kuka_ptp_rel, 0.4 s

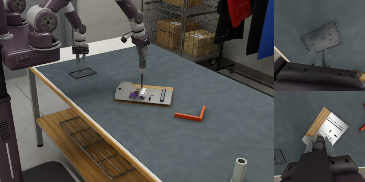R joints 0 44 26 69 -1 26 1, 592 -188 221, 26 -1 -97, 1 -100 1, 36. L joints 7 36 84 30 6 33 -135, 432 220 66, -4 -6 -100, 84 -54 0, 24. Torso joints 825. Base. Camera -435 -1485 845, 54 71 -45, 80 -60 2

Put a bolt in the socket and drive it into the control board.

R: PTP_REL {A1 0.04, A2 -0.12, A3 0.07, A4 0.14, A5 0.06, A6 -0.12, A7 -0.08}
R: GRIP(26.7)
L: PTP_REL {A1 2.44, A2 7.50, A3 -2.99, A4 -3.07, A5 -1.36, A6 -1.54, A7 -4.89}
